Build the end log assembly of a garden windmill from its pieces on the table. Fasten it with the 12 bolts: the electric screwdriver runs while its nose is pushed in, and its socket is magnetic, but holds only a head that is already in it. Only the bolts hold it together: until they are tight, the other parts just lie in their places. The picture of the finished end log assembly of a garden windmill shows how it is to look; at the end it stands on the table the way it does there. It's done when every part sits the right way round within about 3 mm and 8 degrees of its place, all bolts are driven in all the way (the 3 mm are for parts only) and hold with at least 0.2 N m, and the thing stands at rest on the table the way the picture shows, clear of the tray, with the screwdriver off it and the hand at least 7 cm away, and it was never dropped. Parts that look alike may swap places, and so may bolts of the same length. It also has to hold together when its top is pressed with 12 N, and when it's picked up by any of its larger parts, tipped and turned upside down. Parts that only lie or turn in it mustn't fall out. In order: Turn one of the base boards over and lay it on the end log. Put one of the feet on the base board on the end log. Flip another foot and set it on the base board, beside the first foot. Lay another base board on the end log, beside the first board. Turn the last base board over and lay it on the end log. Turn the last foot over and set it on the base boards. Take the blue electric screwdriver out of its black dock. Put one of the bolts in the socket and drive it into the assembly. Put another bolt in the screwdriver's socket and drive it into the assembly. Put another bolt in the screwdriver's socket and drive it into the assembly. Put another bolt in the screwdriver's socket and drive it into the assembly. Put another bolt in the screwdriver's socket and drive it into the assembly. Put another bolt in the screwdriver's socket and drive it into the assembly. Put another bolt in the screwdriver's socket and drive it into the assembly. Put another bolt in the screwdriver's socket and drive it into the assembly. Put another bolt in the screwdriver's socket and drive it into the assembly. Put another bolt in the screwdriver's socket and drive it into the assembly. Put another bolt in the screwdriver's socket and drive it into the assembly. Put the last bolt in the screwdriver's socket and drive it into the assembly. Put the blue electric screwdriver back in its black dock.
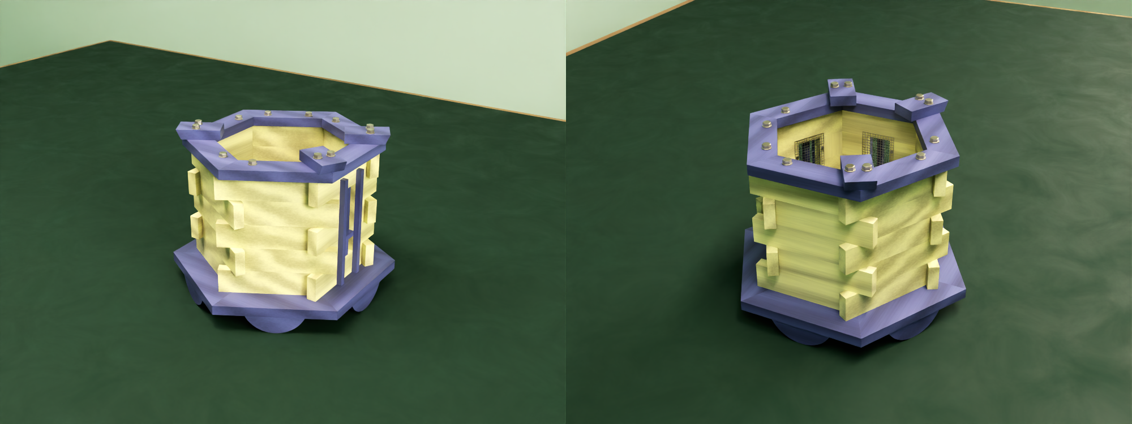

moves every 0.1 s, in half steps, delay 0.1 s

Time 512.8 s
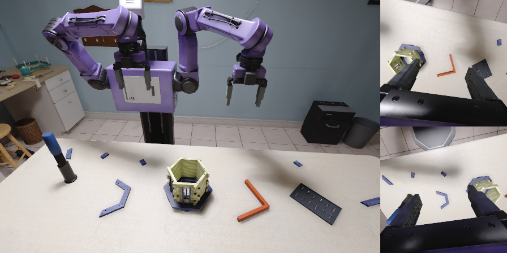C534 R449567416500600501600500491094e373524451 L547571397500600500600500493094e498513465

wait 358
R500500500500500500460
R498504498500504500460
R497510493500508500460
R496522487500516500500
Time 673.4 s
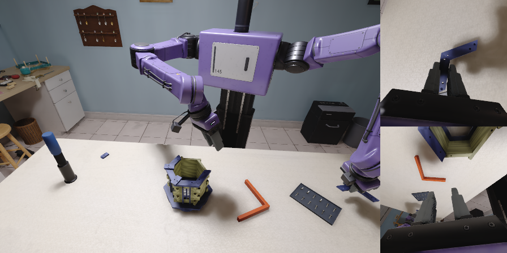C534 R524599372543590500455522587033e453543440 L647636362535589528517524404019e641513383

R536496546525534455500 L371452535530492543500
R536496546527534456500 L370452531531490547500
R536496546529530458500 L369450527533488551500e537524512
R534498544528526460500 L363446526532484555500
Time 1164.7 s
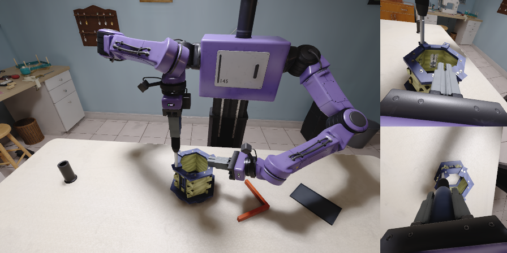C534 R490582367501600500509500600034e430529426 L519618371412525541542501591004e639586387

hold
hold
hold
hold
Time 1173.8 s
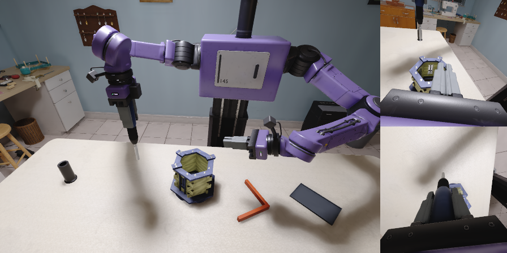C534 R453577371502600500509499600034e422533447 L532592369412527540542500591004e653573387

R376518518 L516466500
R372518517
R370518515
R372518517
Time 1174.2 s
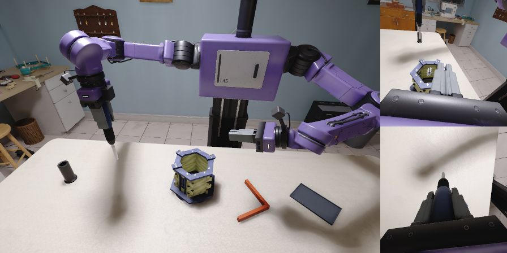C534 R432580374502600500509500600034e421537455 L534586369412526540542500591004e656570388

R374518517 L500500500
R374514517
R372514517
R372516519
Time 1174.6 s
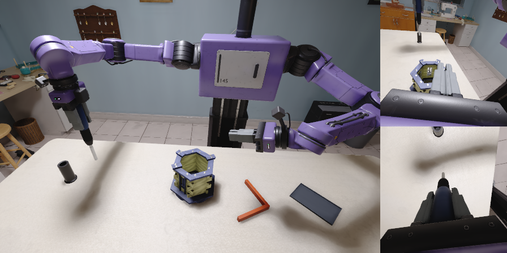C534 R411583376503600500509499600034e420540458 L534586369412526541542500591004e656570388

R376520520
R382522520
R392518518
R407512514
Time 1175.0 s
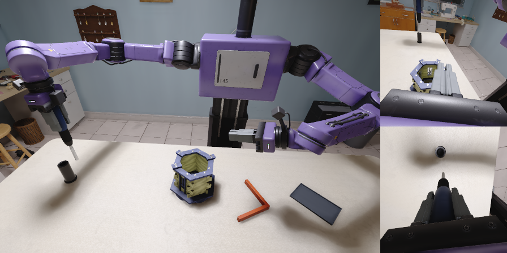C534 R391587380503600500509499600034e420539457 L534586369412526541542500591004e656570388

R426506509
R446504506
R467500501
R484498500
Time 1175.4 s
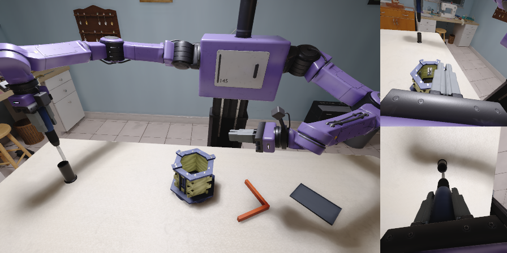C534 R379588381502600500509500600034e421538452 L534586369412526541542500591004e656570388

hold
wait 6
R500498502
R500506502
R496516501
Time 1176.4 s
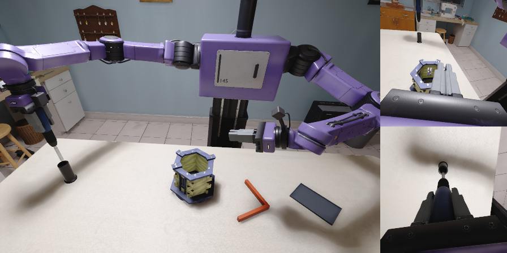C534 R377588381502600500509500600034e421537451 L534586369412526541542500591004e656570388

R496532499
R494546499
R496560499
R498568502
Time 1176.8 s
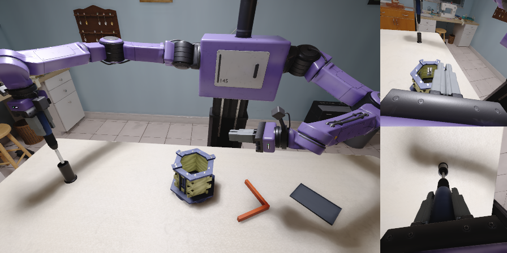C534 R377593381502600500509500600034e421538450 L534586369412526541542500591004e656570388

R500574500
R500576498e499524494
R502570500
R502560500
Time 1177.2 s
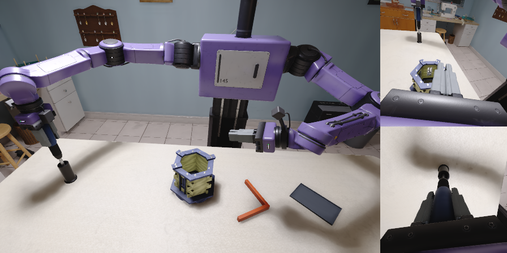C534 R376605381502600500509499600033e421541449 L534586369412526541542500591004e656570388

R502542502
R502526502
R502512502
R502506500
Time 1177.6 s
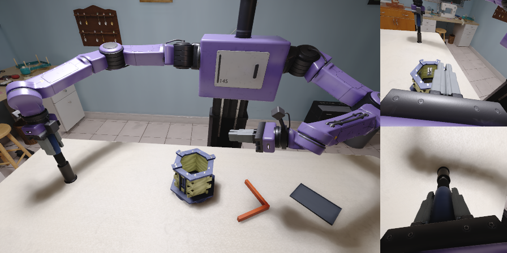C534 R376614381501600501509499600034e421543448 L534586369412526541542500591004e656570387

hold
hold
hold
hold
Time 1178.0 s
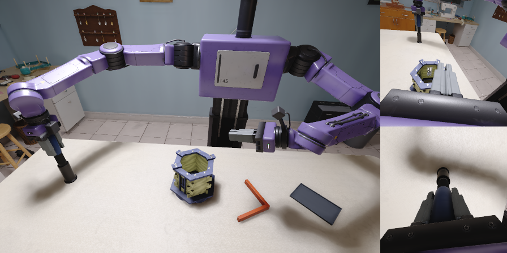C534 R376615381501600501509499600034e421544448 L534586369412526541542500591004e656570387

hold
hold
R502502498500498500526
hold
hold
R502502498498500498500
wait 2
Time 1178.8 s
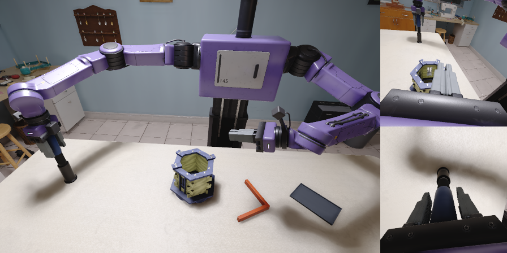C534 R376615381501600501508499600060e421544448 L534586369412526541542500591004e656570388

hold
hold
hold
hold
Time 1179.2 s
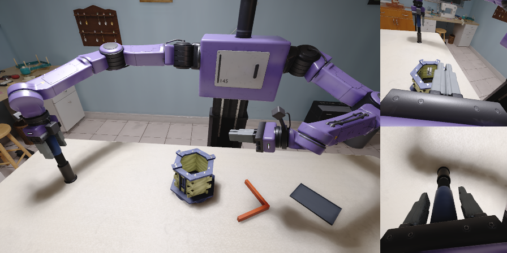C534 R376615381502600500508500600060e421544448 L534586369412526541542500591004e656570388

R500498500
R502490500
R502476502
R502456500
R500434502
R502414502
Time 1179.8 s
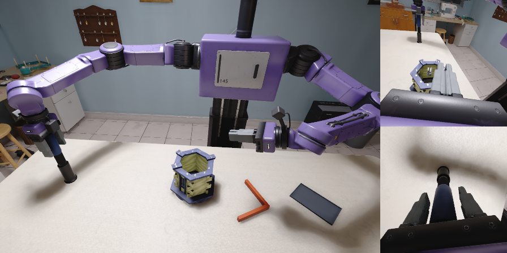C534 R376612381502600500508500600060e421543449 L534586369412526541542500591004e656570387

R503400505
R501398506
R499408506
R497430504
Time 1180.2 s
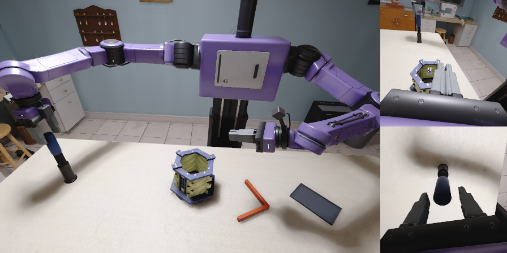C534 R376597382502600500508500600060e421540451 L534586369412526541542500591004e656570387

R498454500
hold
hold
R500498500
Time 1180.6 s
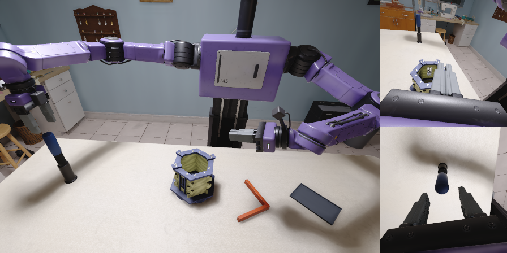C534 R376588382502600500509500600060e421538451 L534586369412526541542500591004e656570387

hold
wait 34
L500500500500500500540
L500500500500500500540
L500500500500500500540
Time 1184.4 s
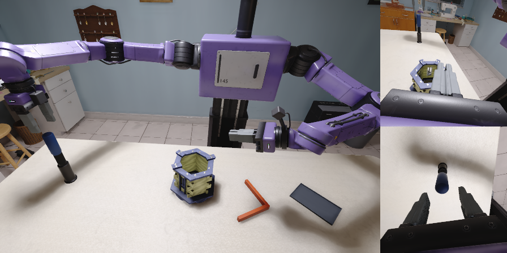C534 R376588382502600500508500600060e421538451 L534586369412526541542500591006e656570387

L502498500500500500523
hold
hold
L500500500
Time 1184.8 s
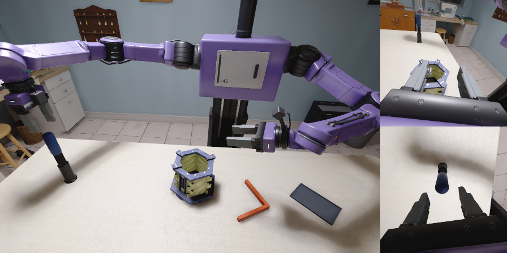C534 R376588382502600500508500600060e421538451 L534586369412526541542500591060e656570388

hold
hold
hold
hold
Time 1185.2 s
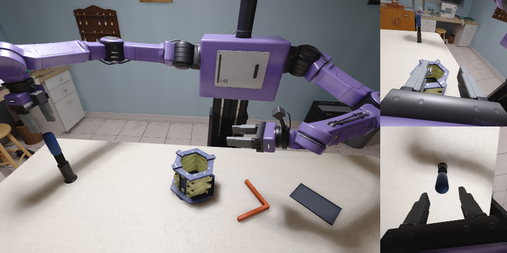C534 R376588382502600500508500600060e421538451 L534586369412526541542500591060e656570387

hold
hold
hold
hold
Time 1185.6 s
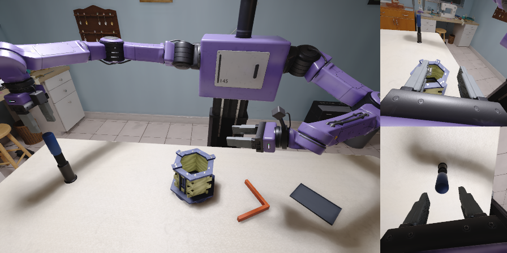C534 R376588382502600500508500600060e421538451 L534586369412526541542500591060e656570387

done
